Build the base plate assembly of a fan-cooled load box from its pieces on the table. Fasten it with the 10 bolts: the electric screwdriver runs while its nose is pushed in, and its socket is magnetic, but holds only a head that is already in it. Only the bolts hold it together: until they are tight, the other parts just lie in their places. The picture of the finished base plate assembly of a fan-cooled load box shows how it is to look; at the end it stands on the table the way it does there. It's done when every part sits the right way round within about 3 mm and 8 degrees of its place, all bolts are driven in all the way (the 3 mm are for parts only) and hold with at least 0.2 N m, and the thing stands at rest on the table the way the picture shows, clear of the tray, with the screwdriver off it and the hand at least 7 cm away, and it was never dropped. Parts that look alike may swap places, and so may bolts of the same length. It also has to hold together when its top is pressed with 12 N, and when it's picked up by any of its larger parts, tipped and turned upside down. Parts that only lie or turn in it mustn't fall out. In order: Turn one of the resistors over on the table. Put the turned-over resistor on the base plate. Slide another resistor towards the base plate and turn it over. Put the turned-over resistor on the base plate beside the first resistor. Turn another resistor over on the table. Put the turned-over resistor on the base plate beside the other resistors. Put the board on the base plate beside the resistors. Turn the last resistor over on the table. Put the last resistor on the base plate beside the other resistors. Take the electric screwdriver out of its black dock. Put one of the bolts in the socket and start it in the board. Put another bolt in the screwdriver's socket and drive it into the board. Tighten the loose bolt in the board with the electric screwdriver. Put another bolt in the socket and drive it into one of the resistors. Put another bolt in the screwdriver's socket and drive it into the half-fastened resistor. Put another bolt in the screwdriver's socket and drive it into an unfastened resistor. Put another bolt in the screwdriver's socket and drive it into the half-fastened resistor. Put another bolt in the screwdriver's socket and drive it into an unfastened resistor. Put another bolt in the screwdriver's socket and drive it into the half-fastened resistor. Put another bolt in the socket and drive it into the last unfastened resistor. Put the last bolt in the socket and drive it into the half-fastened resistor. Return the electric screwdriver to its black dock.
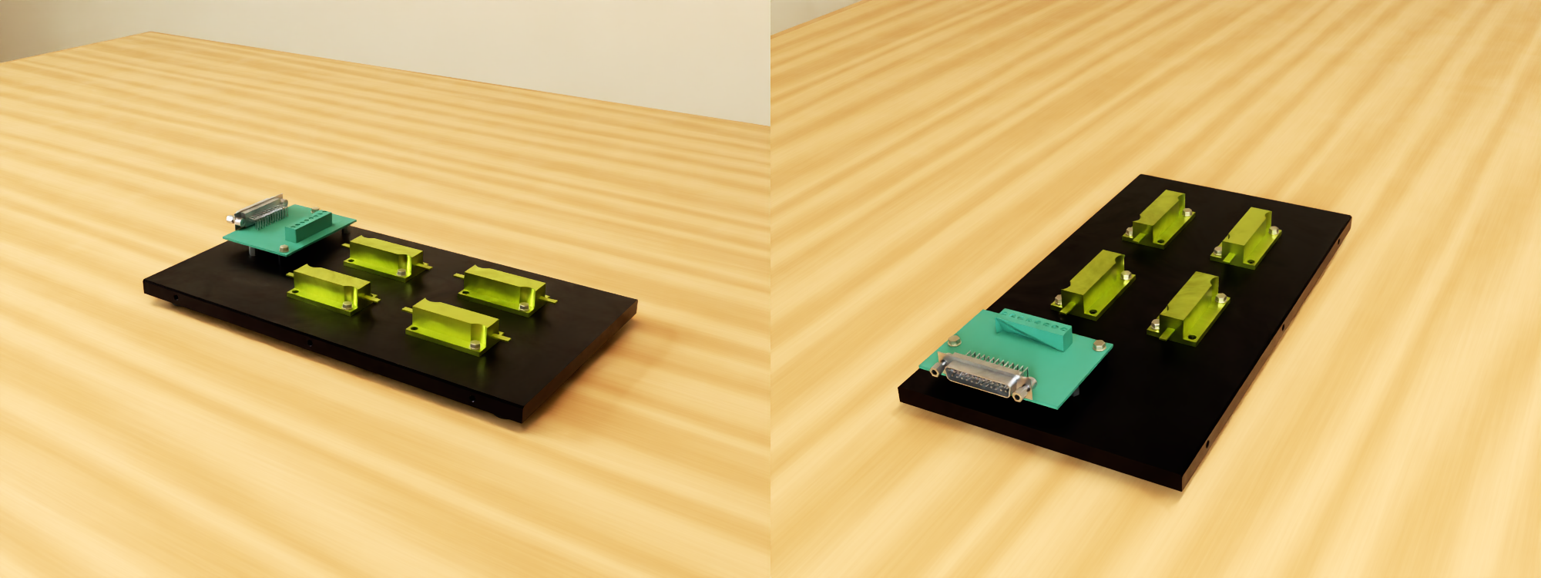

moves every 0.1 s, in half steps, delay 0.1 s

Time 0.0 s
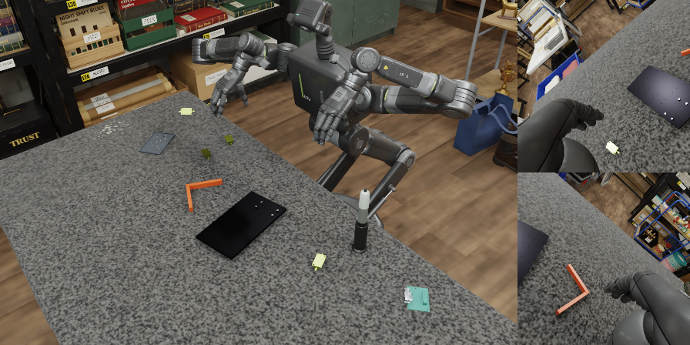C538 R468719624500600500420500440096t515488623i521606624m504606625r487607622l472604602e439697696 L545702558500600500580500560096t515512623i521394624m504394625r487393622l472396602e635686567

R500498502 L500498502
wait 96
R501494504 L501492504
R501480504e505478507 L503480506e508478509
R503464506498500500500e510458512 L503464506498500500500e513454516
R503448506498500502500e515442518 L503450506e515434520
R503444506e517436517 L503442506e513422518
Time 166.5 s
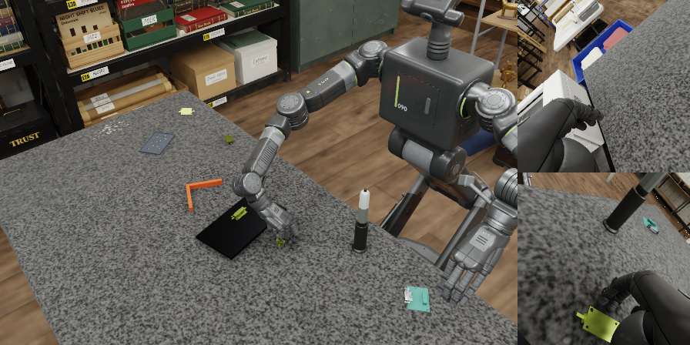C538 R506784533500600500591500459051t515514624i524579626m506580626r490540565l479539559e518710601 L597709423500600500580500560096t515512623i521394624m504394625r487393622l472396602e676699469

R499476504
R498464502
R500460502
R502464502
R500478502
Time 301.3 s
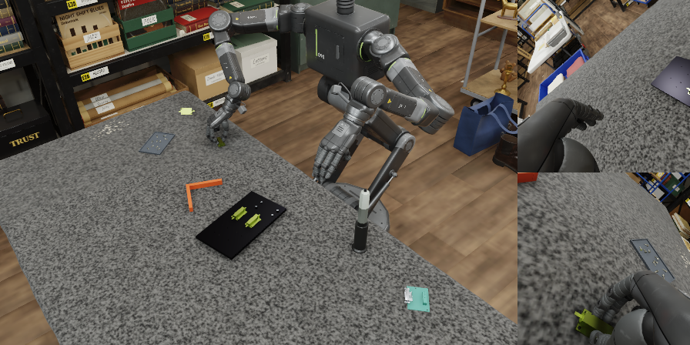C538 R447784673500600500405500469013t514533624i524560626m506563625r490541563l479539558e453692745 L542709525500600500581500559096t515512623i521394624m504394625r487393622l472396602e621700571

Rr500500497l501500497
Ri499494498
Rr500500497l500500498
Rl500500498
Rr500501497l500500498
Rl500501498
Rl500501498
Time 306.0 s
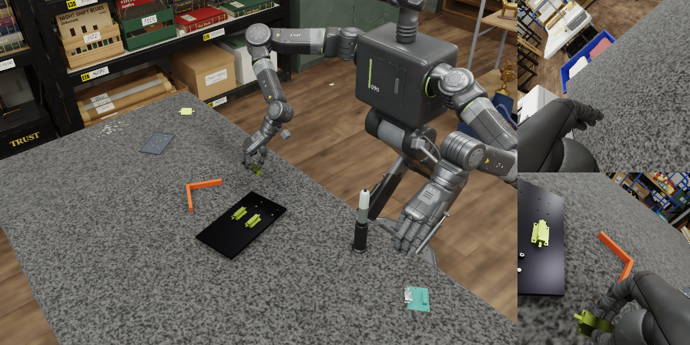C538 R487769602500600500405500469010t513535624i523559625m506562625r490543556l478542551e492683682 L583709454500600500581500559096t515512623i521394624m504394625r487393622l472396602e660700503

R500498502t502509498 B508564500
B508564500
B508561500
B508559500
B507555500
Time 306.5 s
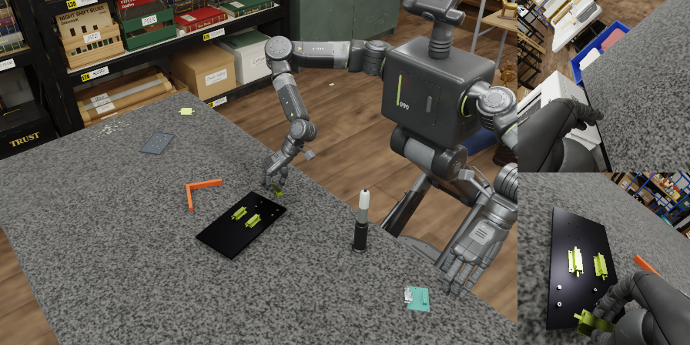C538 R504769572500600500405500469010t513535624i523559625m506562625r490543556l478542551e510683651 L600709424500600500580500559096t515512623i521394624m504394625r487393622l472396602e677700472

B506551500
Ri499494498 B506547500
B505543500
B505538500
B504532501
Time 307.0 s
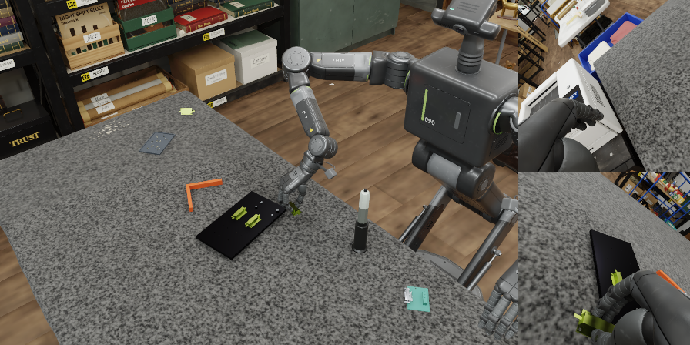C538 R517769549500600500405500469010t513535624i523559625m506562625r490543556l478542551e523683628 L613709401500600500580500559096t515512623i521394624m504394625r487393622l472396602e691700449

Rt503509497 B503526501
B502521500
B502515500
Rt502509497 B501509500
hold
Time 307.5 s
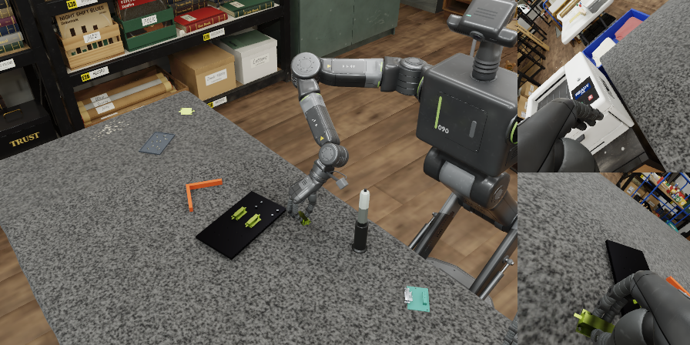C538 R523769539499600500405499469010t514535624i523559625m506561625r490543556l478542551e530683616 L619709391500600501580500559096t515512623i521394624m504394625r487393622l472396602e697700437

hold
hold
hold
hold
hold
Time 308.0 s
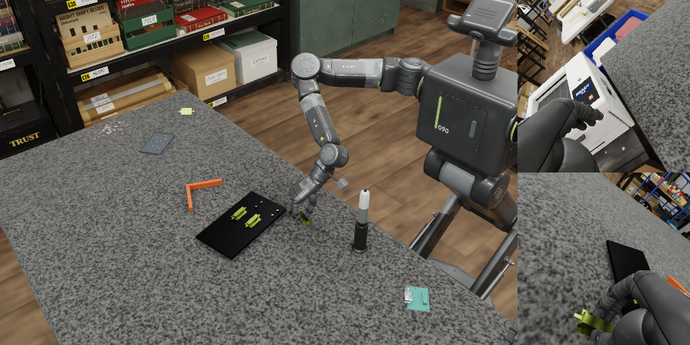C538 R523769539500600500405500469010t514535624i523559625m506561625r490543556l478542551e530683615 L619709391500600500580500559096t515512623i521394624m504394625r487393622l472396602e698700436

hold
hold
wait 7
Ri499493498
R496498501500502500500t502515495i499491497m500495498
R488498500500506500500t503516495i498490497
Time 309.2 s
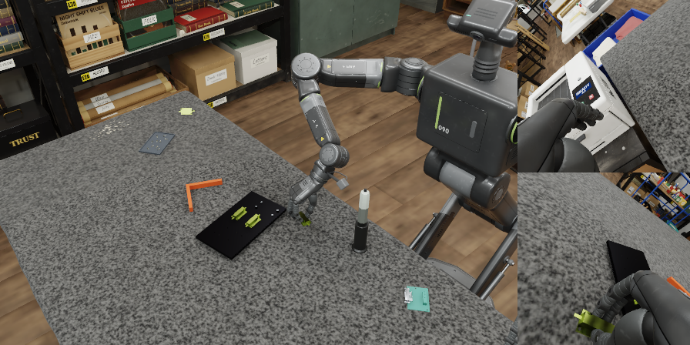C538 R523769539500600500405500469010t514535624i523558625m506561625r490543556l478542551e530683615 L619709391500600500580500559096t515512623i521394624m504394625r487393622l472396602e698700436

R474496500500516500500t503517494m500494497
R459494499500524500500
R445492497500530500500
R435492497500534500500i499490496
R430494495500536502500e497500468
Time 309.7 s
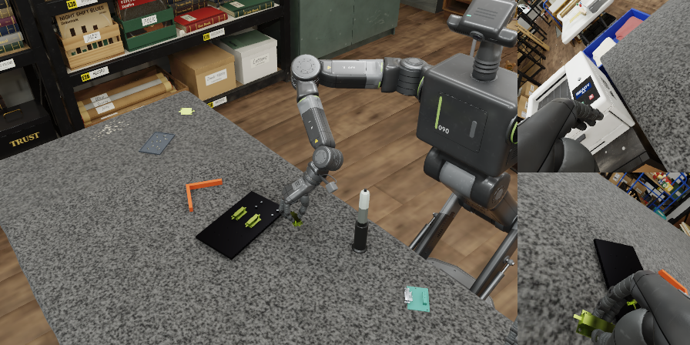C538 R515768538500600500401500484009t513535624i523558625m507561625r490543556l478542551e530684612 L619709391500600500580500559096t515512623i521394624m504394625r487393622l472396602e698700436

R428496494498538502500
R428496494500538502500t504517494
R428494494500538500500m499494498
R428496496500538500500e500506453
R426500496500538500500
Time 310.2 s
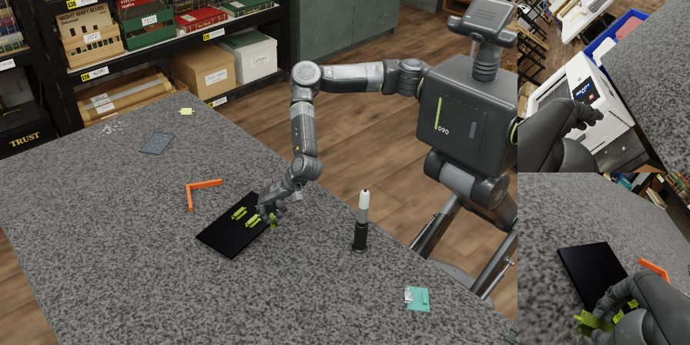C538 R497768536500600500401500517009t514535624i524558625m507561625r490543556l478542551e529685603 L619709391500600500580500559096t515512623i521394624m504394625r487393622l472396602e698700436

R426498496500538502500
R426498494500538502500
R426498494500538502500
R430498494498536502500
R443512497498532502500t504517494
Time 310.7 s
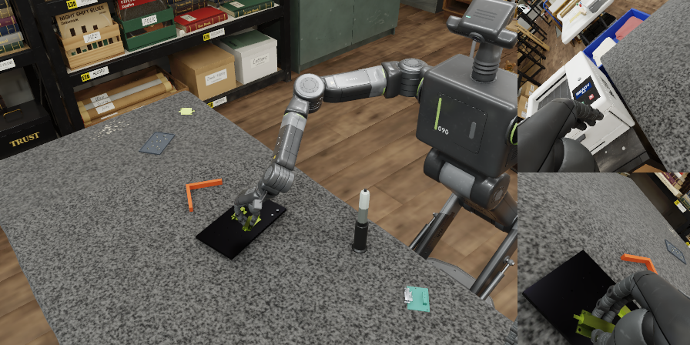C538 R478768534500600501412500548009t514535624i524558625m506561625r490543556l478542551e531690589 L619709391500600500580500559096t515512623i521394624m504394625r487393622l472396602e698700436

R451530500500526502500
R472540503500516500500
R488534502
R496520503
hold
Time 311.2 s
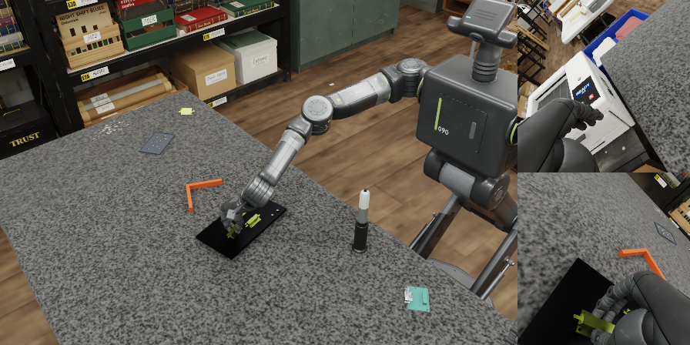C538 R468775533500600500423500564009t514535624i524558625m506561625r490543556l478542551e536700575 L619709390500600500580500559096t515512623i521394624m504394625r487393622l472396602e698700436

R501498504500500502500
Re503496493
hold
Ri498490497
hold
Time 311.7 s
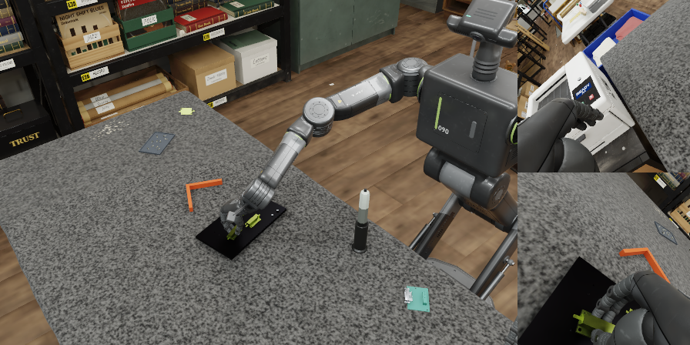C538 R468776533499600501423499564009t514535624i524558625m506561625r490543556l478542551e536700574 L619709391500600500580500559096t515512623i521394624m504394625r487393622l472396602e698700436

hold
hold
Ri498490496m500495498
Rt505517494
hold
hold
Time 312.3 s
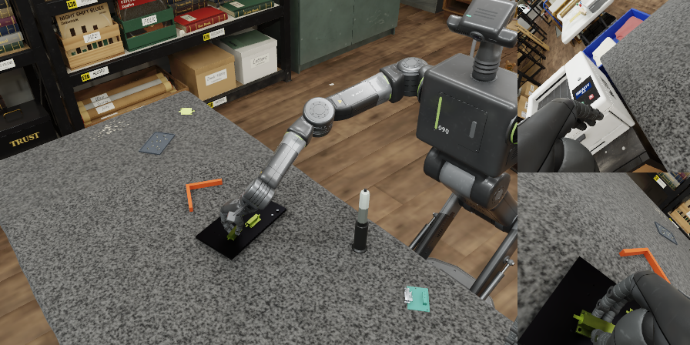C538 R468776533499600501423499564009t514535624i524558625m506561625r490543556l478542551e536700574 L619709391500600500580500559096t515512623i521394624m504394625r487393622l472396602e698700436

hold
hold
Ri498489496
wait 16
Rm500496499
hold
hold
hold
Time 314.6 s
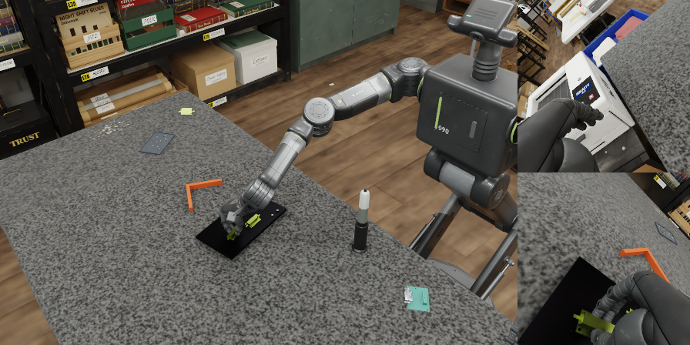C538 R468776533499600501423499564009t514535624i524558625m507561625r490543556l478542551e536700574 L619709391500600500580500559096t515512623i521394624m504394625r487393622l472396602e698700436

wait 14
R500500502500502500500
R502502502500508502500
R504508499501514504500
R504514497503522506500
R504516497503520504500
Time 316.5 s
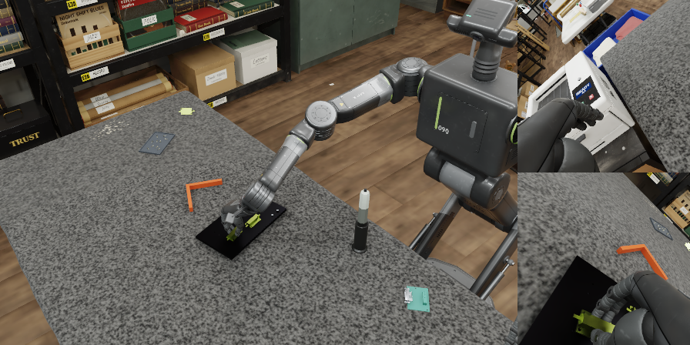C538 R468777533498600501428497569009t514535624i524558625m507561625r490543556l478542551e538702571 L619709391500600500580500559096t515512623i521394624m504394625r487393622l472396602e698700436

R506512499500512502500
R505506503i498488495
R503504504
R502504502
hold
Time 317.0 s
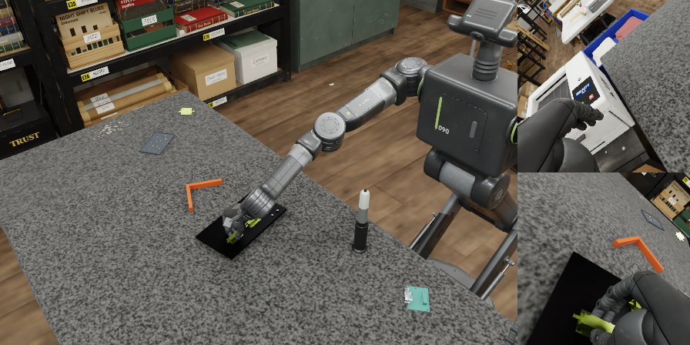C538 R468780532497600502433496574009t515535624i524557625m507561625r490543556l478542551e543707563 L619709391500600500580500559096t515512623i521394624m504394625r487393622l472396602e698700436

hold
hold
hold
hold
hold
hold
hold
hold
hold
hold
hold
hold
hold
Rt505517494
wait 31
Ri497489496
hold
R502500502
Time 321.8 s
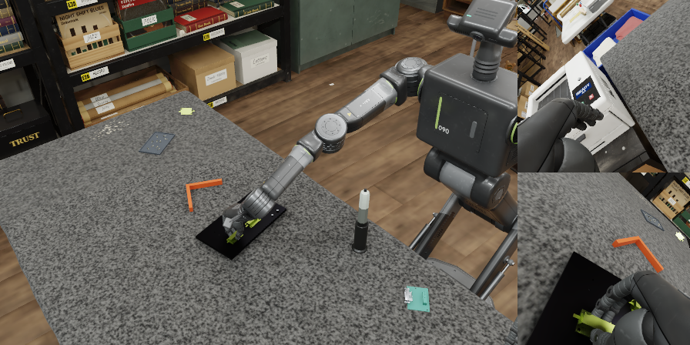C538 R468780532496600503433496574009t515535624i524557625m507561625r490543556l478542551e544708562 L619709391500600500580500559096t515512623i521394624m504394625r487393622l472396602e698700436

R502496502t502516494i499492497m499493496
R502494502i499491497m499493497
hold
hold
R501496504
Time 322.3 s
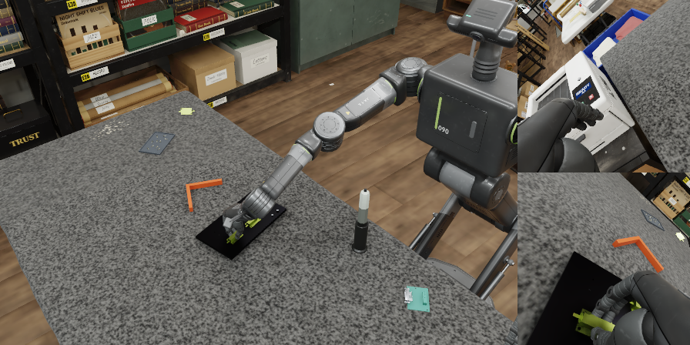C538 R468779532497600502433496574006t515537624i524557625m506560625r490543555l478542551e543707563 L619709391500600500580500559096t515512623i521394624m504394625r487393622l472396602e698700436

R498498502
R500500502t501515495
R502504502
R503504504
R502504502t502515495
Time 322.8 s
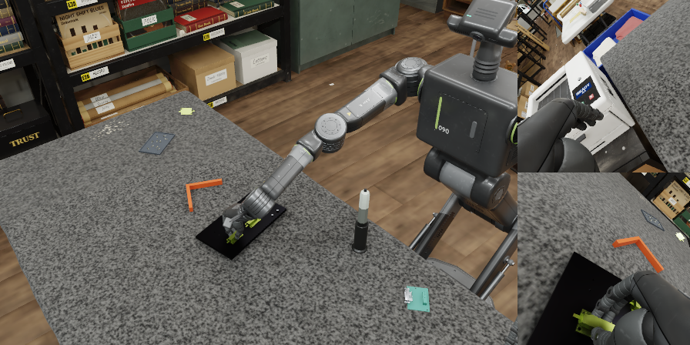C538 R468779532497600502433496574006t515537624i524557625m506560625r490543555l478542551e544707562 L619709391500600500580500559096t515512623i521394624m504394625r487393622l472396602e698700436

hold
hold
Ri498490496
hold
hold
hold
Rt503515495
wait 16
Rt504515495
hold
hold
hold
Ri497489496
hold
hold
hold
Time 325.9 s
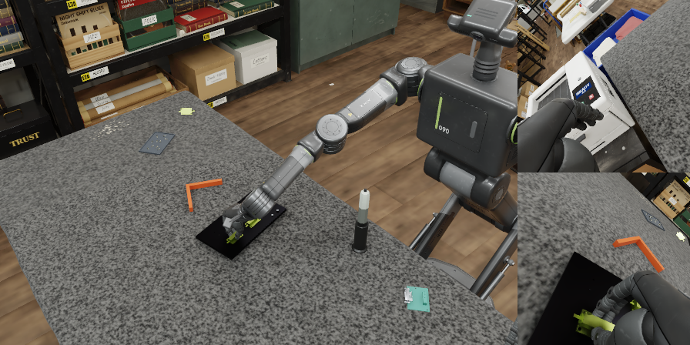C538 R468780532497600502433496574006t514537624i523557625m506560625r490543555l478542551e545708561 L619709391500600500580500559096t515512623i521394624m504394625r487393622l472396602e698700436

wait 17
R503504504t503510497i499492497m500496498
Rt501503499i500498499m500499499
Rt500499500i500501500m500501500
Rt500498500i500501500m500501500
Rt500497500i499502500m500502500
Rt500497500i499502500m500502500
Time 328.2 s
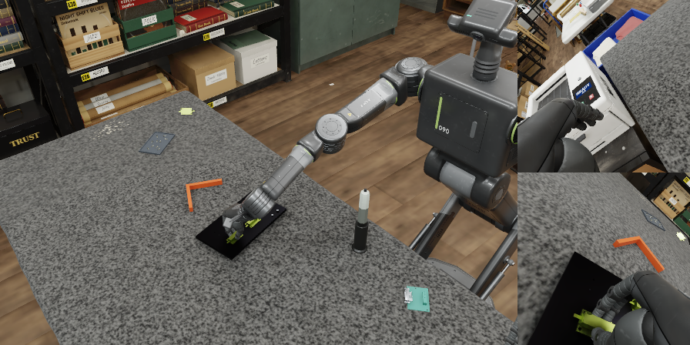C538 R468780532497600502433496574008t514537623i523559626m506562625r490543555l478542551e544708562 L619709391500600500580500559096t515512623i521394624m504394625r487393622l472396602e698700436

Rt500496500i500504500m500503500r500500501
Ri500504500
Rt500496500i500507500m500504500r500499501l500499501
Rt501494500i501512500m500508500r500500503
Rt501494501i501512501m500509501r500497506l500499505
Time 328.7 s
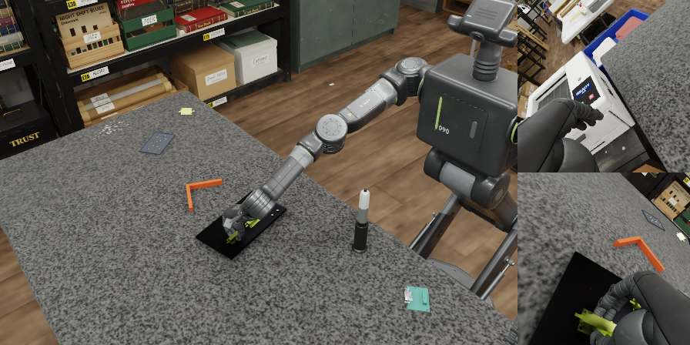C538 R468780532496600502433496574016t514532624i522561625m506564625r490543556l478541551e545708562 L619709391500600500580500559096t515512623i521394624m504394625r487393622l472396602e698700436

R501500504i501505500m500509501r500497507l500499506
Rt500495501i501502500m500507501r500498506
R502494502t500492500i500502500m500503500r500500504l500499504
R503490504t501492500i500502500m500499500
R501482504t501490500i500504500m500501500
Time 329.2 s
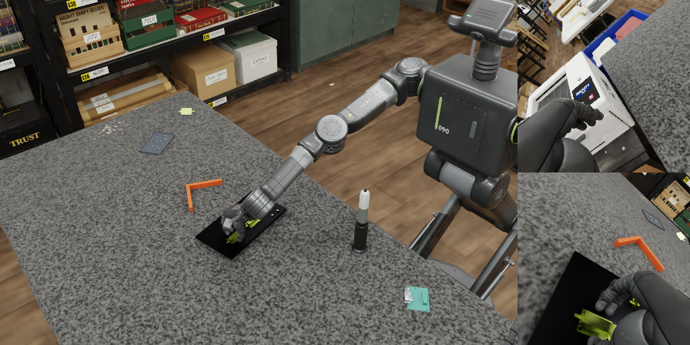C538 R468780532497600502433496574034t515524624i524572625m506575625r490540565l478540558e545708562 L619709391500600500580500559096t515512623i521394624m504394625r487393622l472396602e698700436

R499476504t500496500
R501474504
R501474504
R502478502
R502486502
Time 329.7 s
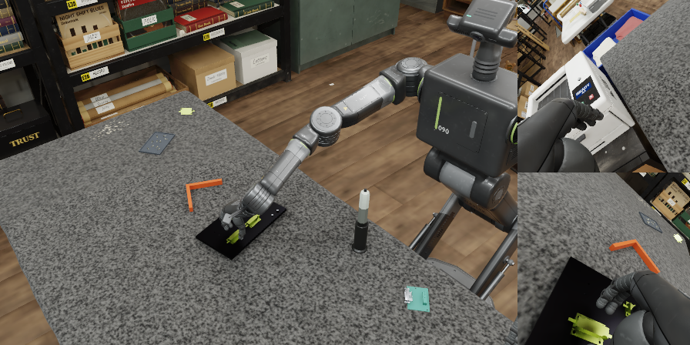C538 R468775532496600502433496574044t515517624i524576625m506576625r490540566l478539559e541703566 L619709391500600500580500559096t515512623i521394624m504394625r487393622l472396602e698700436

R501492504
hold
hold
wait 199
Li501500500r500505501
Lm501500500r500528499l501515506
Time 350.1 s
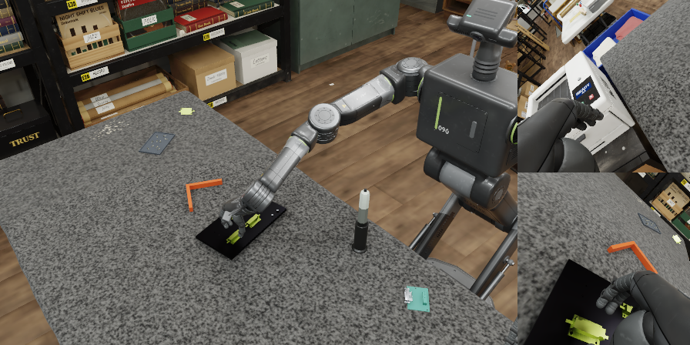C538 R468773532497600502433496574044t515517624i524576625m506576625r490540566l478539559e540702567 L619709391500600500580500559096t515512623i521394624m504394625r487393622l472396602e698700436

Li502500500m502500500r501560478l505546502
Lr502559452l507564478
Lr504536447l506548454
Ll503521458
Ll500500478
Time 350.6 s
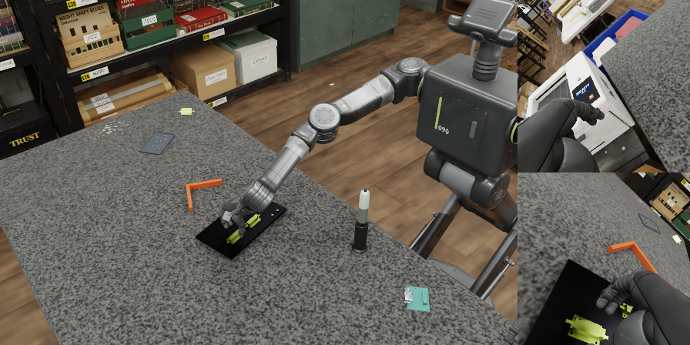C538 R468773532497600502433496574044t515517624i524576625m506576625r490540566l478539559e540702567 L619709391500600500580500559096t515512623i523394624m506394625r490460579l478460584e698700436

Lr500499497l501500496
Lr500500499l501500498
Ll501500498
Ll500499497
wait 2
R500494502 L499500506
R500484502 L496506515500504500500
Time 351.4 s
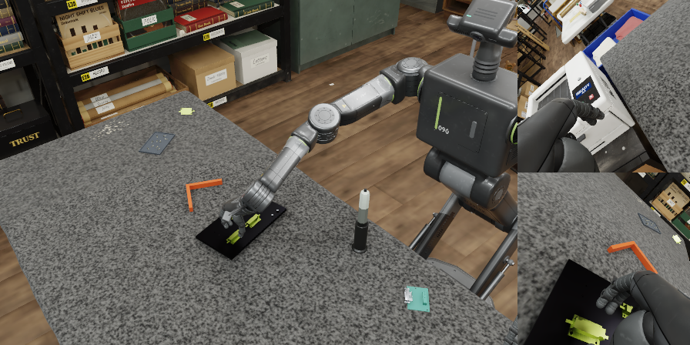C538 R468773532497600502433496574044t515517624i524576625m506576625r490540566l478539559e540702567 L619709391500600500580500559096t515512623i523394624m506394625r490460566l479461560e698700436

R505472503500496500500 L492516528500508500500
R514468510500484500500 L486528549500516500500
R524470520500474500500e461446582 L479542570500522500500t500499500i501502501
R531474525500468498500 L475552583500528500500t500495502i500504502m500503501r500500499l500500499
R533476527500464498500 L472560590500528500500t500487503i500509503m500507501r500500497l500500497
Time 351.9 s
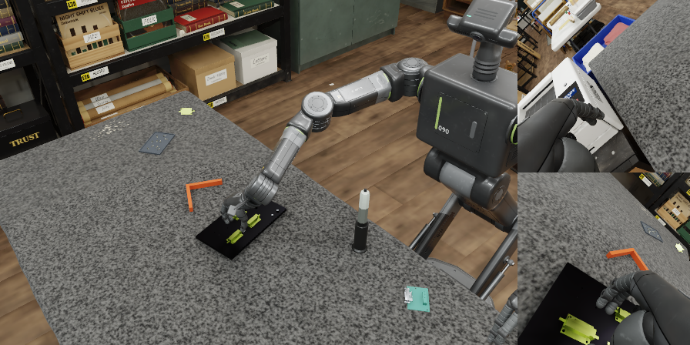C538 R470768533496600502426495567044t515517624i524576625m506576625r490540566l478539559e534694577 L616716399500600500586499551096t515512623i523395624m506394625r490460566l479461560e702701438

R537478526500460498500 L475568591500530500500t500475505i499514503m500514501l501500497
R537480524500460498500 L475570593502530500500t500477503i500514502m500513500r500500497
R537480526500462498500 L473564594502530500500t501470501i499516500m500515499r500500497l501499497
R537478524500462498500e495468570 L469558594500530500500t501482499m500509499r500500497
R537476526500462498500 L470558598500530500500t501485497i500508499m500509499r500500497e488530504
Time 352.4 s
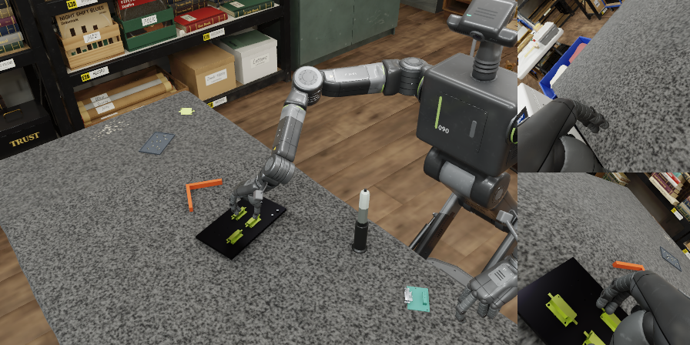C538 R479762539496600501408496540044t515517624i524576625m506576625r490540566l478539559e529685598 L610732422501600501596499528057t515484628i523414628m506410626r490460562l479461556e706706440

R537476524500462498500 L474558598500528500500t499519497i501494498m500496500r500500499
R534472523500462498500 L471556594500528500500t499511498i501503499m500507500r500500505l500501504
R537478524499462496500 L469564594502530500500t499507499i501507499m500509500
R536478522500462498500 L471560592500530500500t500502499i500504500m500506500
R536476522500462498500 L476560589500528500500t500508500i500494500m500494500l500500502
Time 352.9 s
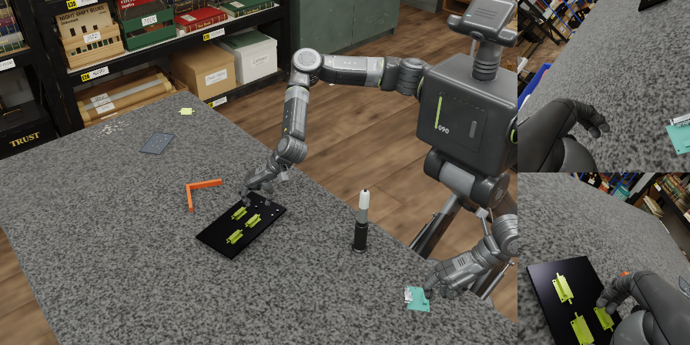C538 R488757545498600500400498507044t515517624i524576625m506576625r490540566l478539559e530678616 L602748446501600500600499502049t515484625i524421626m506420626r490460564l479461558e701715442

R535476525500462498500 L482556584500526500500t500514500i500485500m500486500r500499501
R533474525500462498500 L484550574500524500500t500512500
R533478525500462500500 L489534555500518500500
R533478525500462500500 L495520533500510500500
R535478525500462498500 L500508514500504500500
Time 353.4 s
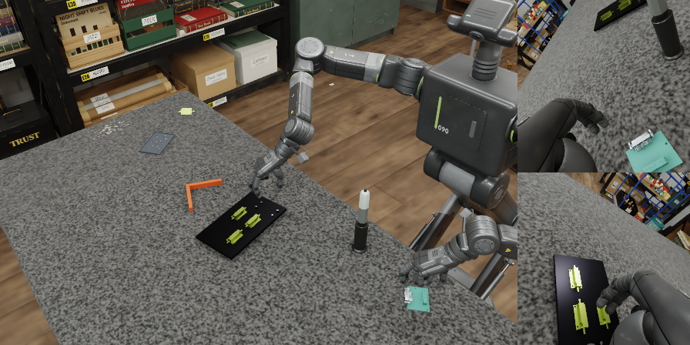C538 R497751551498600499404498473044t515517624i524576625m506576625r490540566l478539559e535677632 L596761465502600500598498480073t515497625i524409626m506409625r490460566l479461559e694725445

R534476523500462498500e527496554
R532478521502466500500
R527480518502470500500
R520488513500480498500
R512492508500488498500
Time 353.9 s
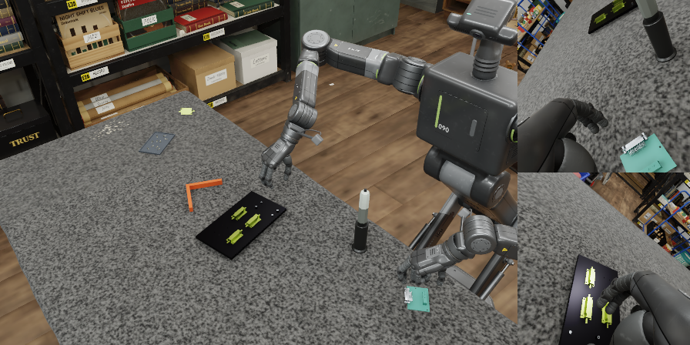C538 R505746557499600500417499445044t515517624i524576625m506576625r490540566l478539559e541677645 L596763467502600500598498478074t515498625i524409626m506409625r490459566l479461560e694726445

R505496503
R502498502500498500500
hold
R500498500
hold
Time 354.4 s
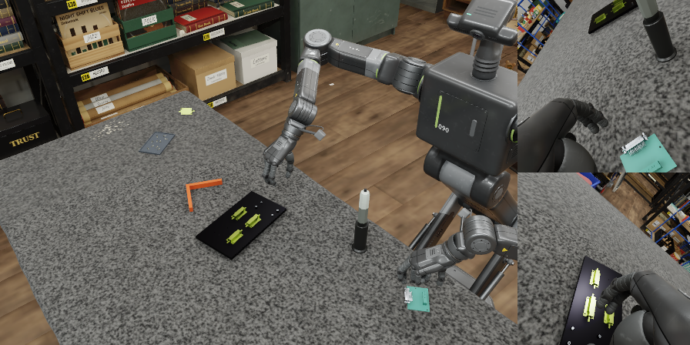C538 R506745558499600500420499440044t515517624i524576625m506576625r490540566l478539559e542677648 L596763467502600500598498478074t515498625i524409626m506409625r490459566l479461560e694726445

hold
hold
hold
hold
R502498500
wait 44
L500500500
L500508502
L501520504
L504538510
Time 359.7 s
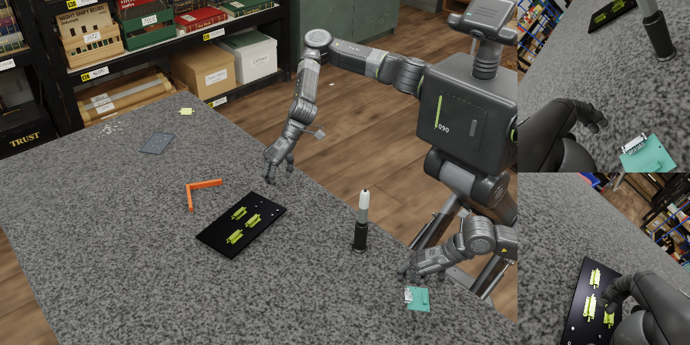C538 R506745558499600500420499440044t515517624i524576625m506576625r490540566l478539559e542677648 L596764467502600500598498478074t515498625i524409626m506409625r490459566l479461560e693726445

L504550513500498500500
L505560515
L504560513500498500500
L504552510
L503542506
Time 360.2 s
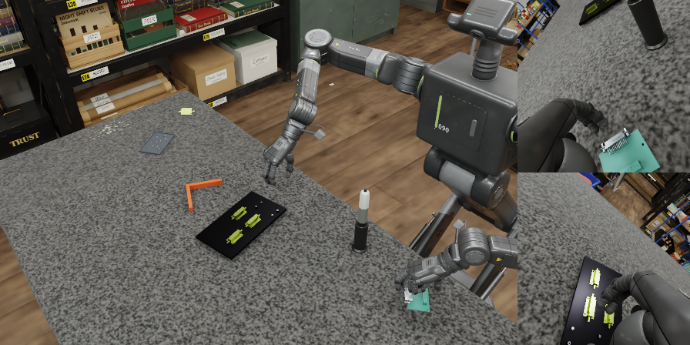C538 R506745558499600500420499440044t515517624i524576625m506576625r490540566l478539559e542677648 L597777470502600500598498479074t515498625i524409626m506409625r490459566l479461560e695731449

L503532504
L502524500
L502518498
L502510498
hold
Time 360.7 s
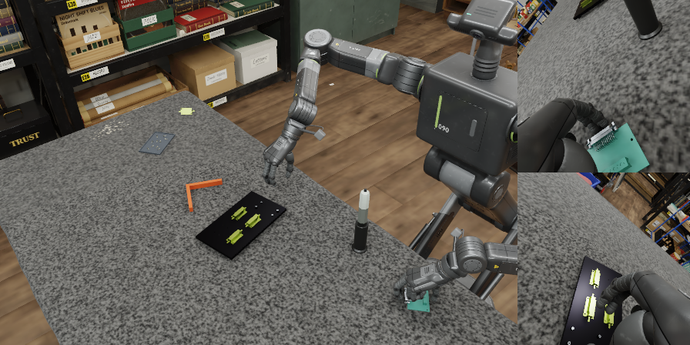C538 R506745558499600500420499440044t515517624i524576625m506576625r490540566l478539559e542677648 L597784471502600500598498479074t515498625i524409626m506410625r490459566l479461560e696734451

hold
Lm501499501
Lt500497500i500502500m501504501
Lt500492500i500508500m500510501
Lt500489500i500510500m500512500
Lt500490500i500510500m500512500
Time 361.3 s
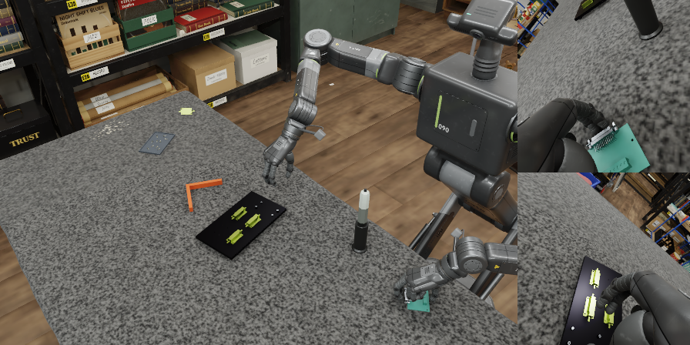C538 R506745558499600500420499440044t515517624i524576625m506576625r490540566l478539559e542677648 L597784471501600500598499479066t515493625i524413626m506412626r490459566l479461560e696734451

Lt500496500i500505500m500507500
Li500500499m500501500r500500499
L504504497t500495499i500501499m500502499r500500497l500500498
Lt500494499i500502499l501500497
Lt500491499i500506500m500506499r500500497
Lt500491499i499507500m500508499r500500497l501499497
hold
Lr499500497l500500498
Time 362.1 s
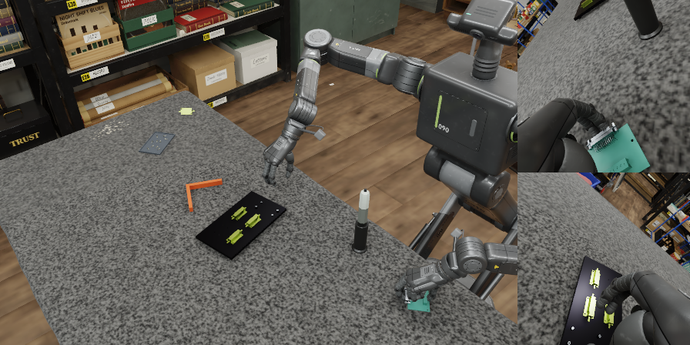C538 R506745558499600500420499440044t515517624i524576625m506576625r490540566l478539559e542677648 L597784471501600500598499479052t515486624i524418625m506419625r491460562l479461556e696734451

Lr499500497l500500498
Ll500500498
Lr500499497l500499498
Ll500499498
Lm500506500
Lr500499499l500499499
Ll500499499
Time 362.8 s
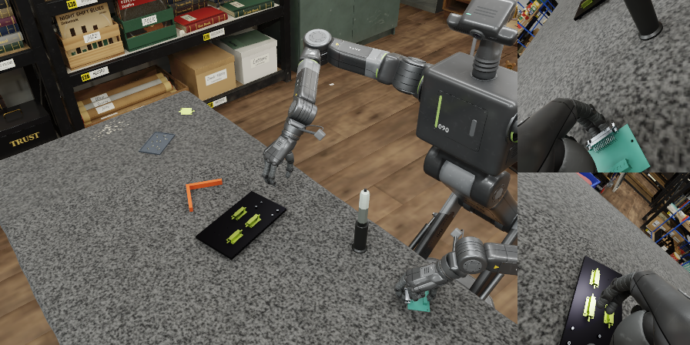C538 R506745558499600500420499440044t515517624i524576625m506576625r490540566l478539559e542677648 L597784471501600500598499479052t515486624i523419625m507419625r490459557l478459552e696734451

Lt501491499i500505500r500499499
Lr500499499
hold
hold
hold
Lm499506499
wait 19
Lt500491499
hold
hold
L504496497
L504484497
L500460498
